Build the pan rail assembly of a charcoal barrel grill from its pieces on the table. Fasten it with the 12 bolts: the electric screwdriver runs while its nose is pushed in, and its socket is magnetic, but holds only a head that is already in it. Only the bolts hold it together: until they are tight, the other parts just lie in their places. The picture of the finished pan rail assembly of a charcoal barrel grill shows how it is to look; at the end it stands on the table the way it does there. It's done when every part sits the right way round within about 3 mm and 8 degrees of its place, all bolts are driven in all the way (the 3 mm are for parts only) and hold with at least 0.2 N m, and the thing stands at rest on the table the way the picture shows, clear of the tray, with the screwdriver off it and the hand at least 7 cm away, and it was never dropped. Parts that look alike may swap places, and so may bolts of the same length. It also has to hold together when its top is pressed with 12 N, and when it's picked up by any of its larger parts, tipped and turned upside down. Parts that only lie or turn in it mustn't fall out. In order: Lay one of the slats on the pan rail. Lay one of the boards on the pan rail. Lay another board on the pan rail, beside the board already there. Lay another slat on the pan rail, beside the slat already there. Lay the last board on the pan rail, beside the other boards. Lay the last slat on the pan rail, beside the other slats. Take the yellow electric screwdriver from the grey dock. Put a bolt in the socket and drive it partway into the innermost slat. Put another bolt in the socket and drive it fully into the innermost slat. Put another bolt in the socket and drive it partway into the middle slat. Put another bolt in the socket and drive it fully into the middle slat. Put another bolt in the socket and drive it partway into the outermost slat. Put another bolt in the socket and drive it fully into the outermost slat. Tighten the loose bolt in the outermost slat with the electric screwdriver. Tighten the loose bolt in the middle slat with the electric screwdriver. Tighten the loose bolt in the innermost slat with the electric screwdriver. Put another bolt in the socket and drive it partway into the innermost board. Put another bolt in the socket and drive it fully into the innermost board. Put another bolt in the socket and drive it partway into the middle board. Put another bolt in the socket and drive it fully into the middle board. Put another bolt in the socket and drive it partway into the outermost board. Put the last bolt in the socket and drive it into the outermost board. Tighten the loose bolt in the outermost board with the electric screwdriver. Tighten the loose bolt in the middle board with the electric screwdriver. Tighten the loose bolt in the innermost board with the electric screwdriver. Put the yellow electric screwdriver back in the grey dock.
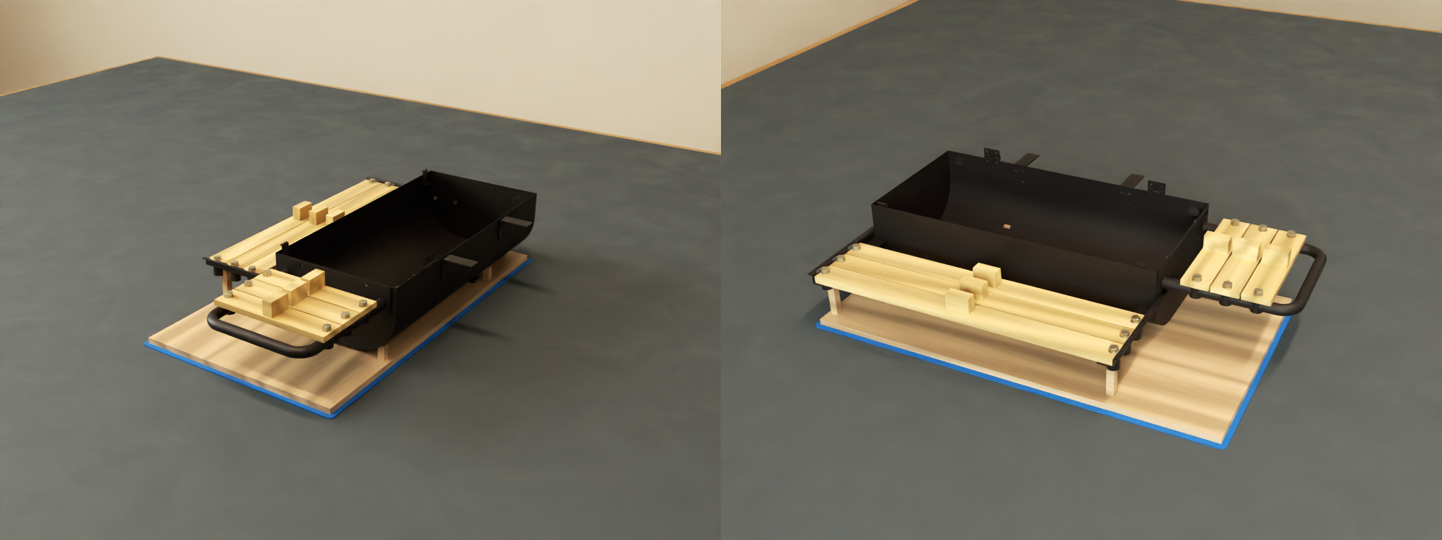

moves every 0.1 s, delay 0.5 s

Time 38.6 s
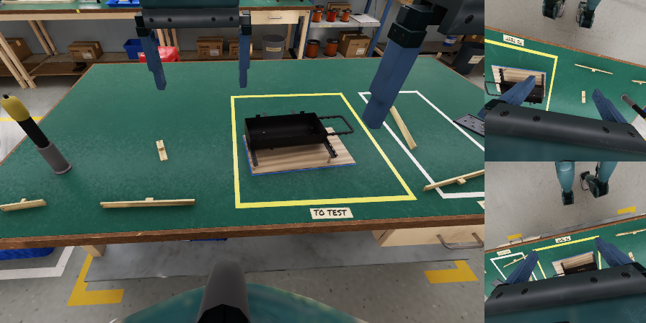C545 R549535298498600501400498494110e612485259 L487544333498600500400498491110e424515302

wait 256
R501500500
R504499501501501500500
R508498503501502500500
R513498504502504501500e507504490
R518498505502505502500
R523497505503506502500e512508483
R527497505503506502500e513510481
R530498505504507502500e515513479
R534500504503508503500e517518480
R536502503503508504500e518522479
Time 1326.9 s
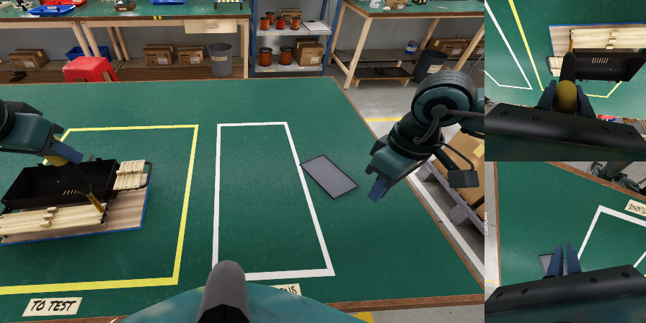C545 R570597322498600500416498445009e629541277 L420579328504589545400500508035e371552249

hold
Le504517503
hold
hold
hold
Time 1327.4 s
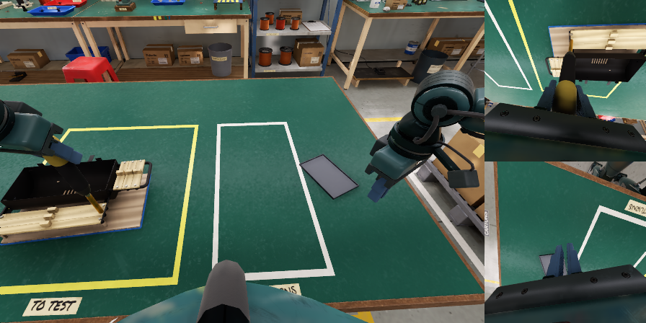C545 R570597322498600500416498445009e629541277 L419579328503589545400500508035e371552249

L500503499
L499498499
L498493500
L497489499
L494485498
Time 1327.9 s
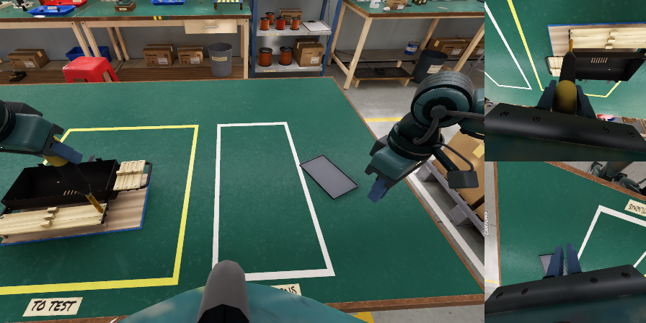C545 R570598322498600500416498445009e629541277 L420579328503589546400500508035e372556250

L492491497
L492497498
hold
hold
hold
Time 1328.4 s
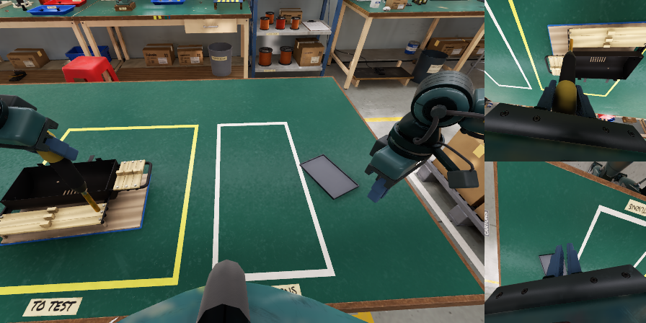C545 R570598322498600500416498445009e629541277 L419576328503590544400499508035e373555251

hold
hold
hold
hold
hold
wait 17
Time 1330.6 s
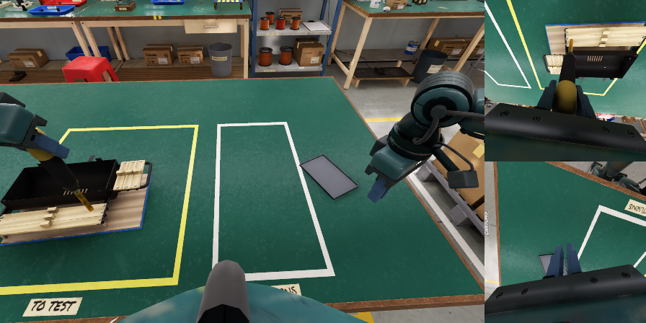C545 R570598322498600500416498445009e629541277 L416575327503589545400499508035e372554249

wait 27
L501500500
L505502501
L509505502
L509506502
L506506501
hold
hold
hold
hold
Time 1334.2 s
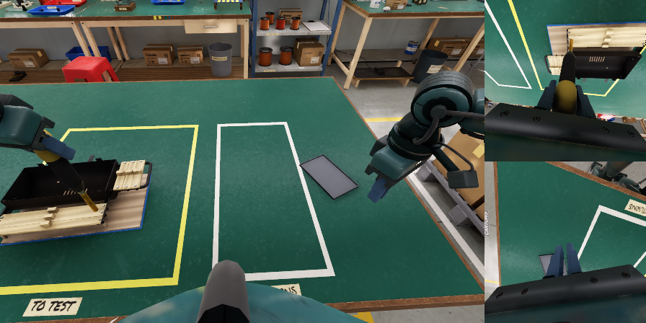C545 R570598322498600500416498445009e629541277 L419576328503589545400499508034e372555250

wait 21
L500501500
L500505500
L500508500
L500510499
hold
L500505499
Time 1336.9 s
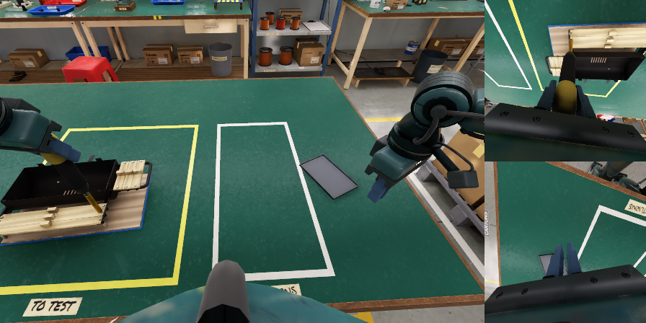C545 R570598322498600500416498445009e629541277 L420578328503589545400499508034e373556251

L499505500
hold
hold
hold
L498504500
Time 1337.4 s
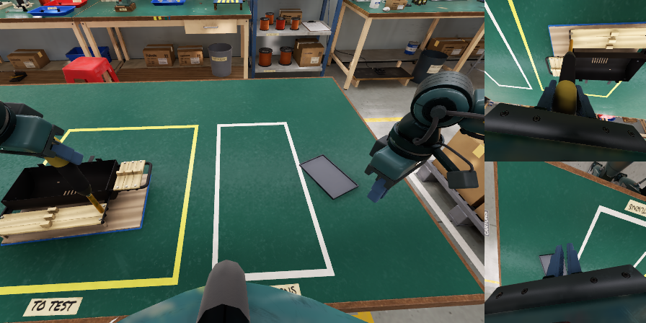C545 R570598322498600500416498445009e629541277 L420579328504589545400500508034e372556250

L500504501
hold
hold
L498505500
hold
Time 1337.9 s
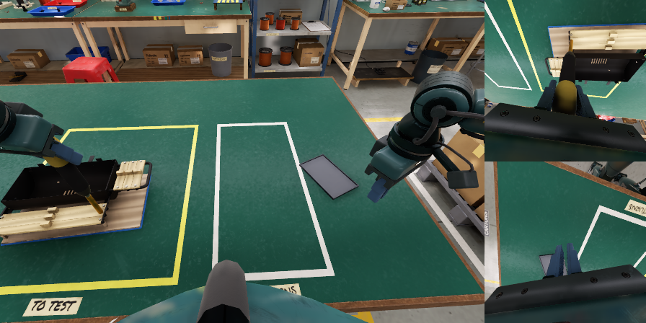C545 R570598322498600500416498445009e629541277 L419579328503589545400499508034e373556250

hold
L498504499
hold
L500505500
hold
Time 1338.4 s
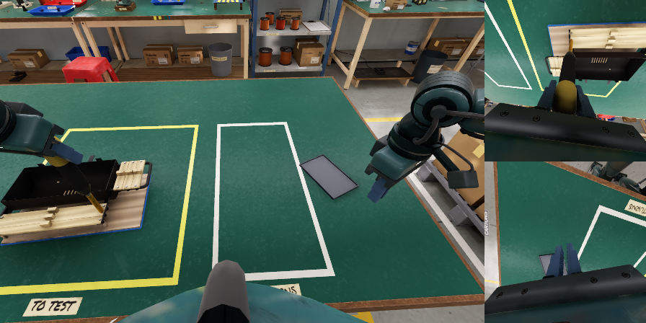C545 R570598322498600500416498445009e629541277 L420579328503589546400500508034e373556250

hold
hold
hold
hold
hold
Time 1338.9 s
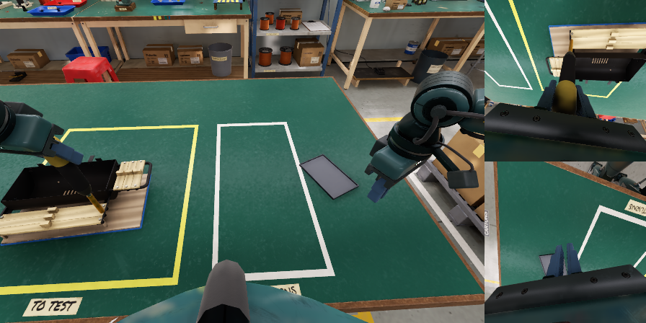C545 R570598322498600500416498445009e629541277 L420579328504589545400500508034e372556250

hold
hold
hold
hold
hold
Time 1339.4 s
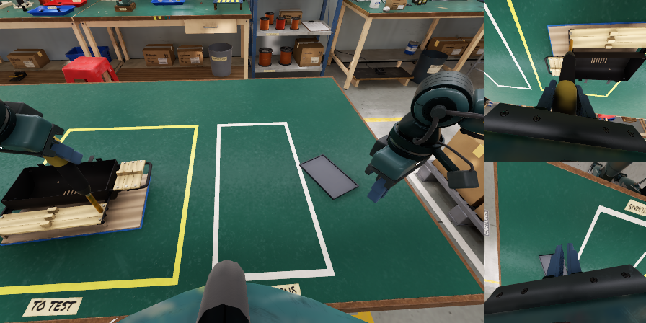C545 R570598322498600500416498445009e629541277 L420579328503589546400499508034e372556250

Le503512502
hold
L501505500
hold
hold
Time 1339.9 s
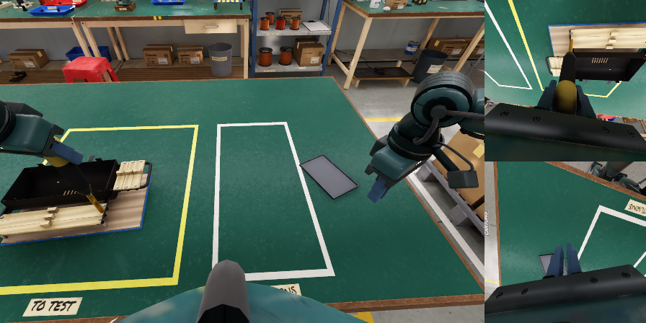C545 R570598322498600500416498445009e629541277 L420579328504589545400500508034e372556250

L499500501
L500495499
L497489498499500500500
L495484499
L493488499
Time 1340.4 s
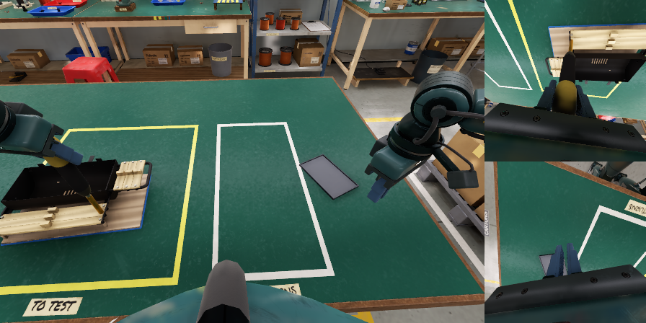C545 R570598322498600500416498445009e629541277 L419579328503589545400499508034e373559251

L492496498
hold
hold
hold
L500499500
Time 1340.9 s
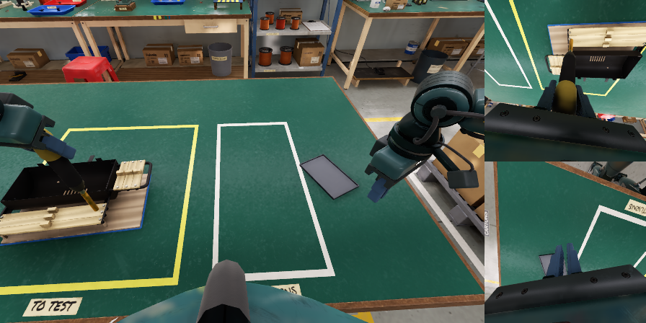C545 R570598322498600500416498445009e629541277 L418575327503589545400499508034e373558251

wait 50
L503501500
L508503501
L510505502
L508506501
L505504501
L502502500
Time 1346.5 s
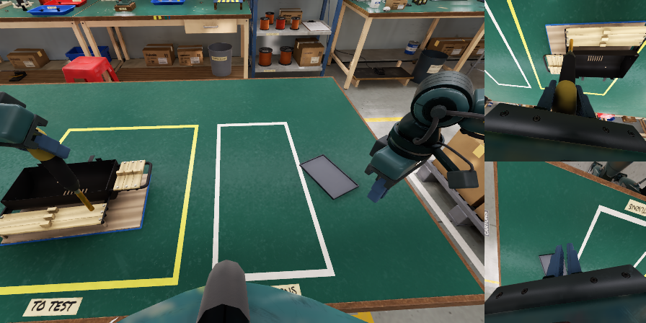C545 R570598322498600500416498445009e629541277 L416575327503589545400499508034e373557249

hold
hold
hold
hold
hold
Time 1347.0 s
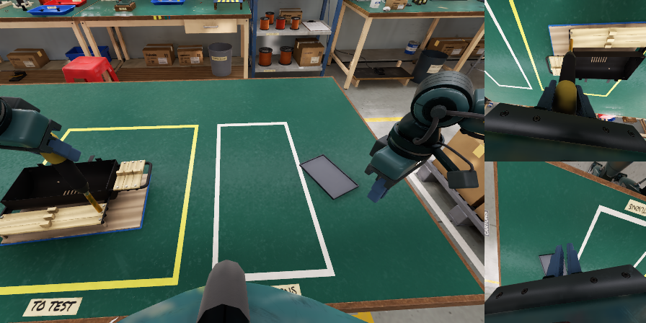C545 R570598322498600500416498445009e629541277 L420577328503589545400499508034e374559252

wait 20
L500502500
L500506500
L500509499
L500510499
L500507500
L500505501
hold
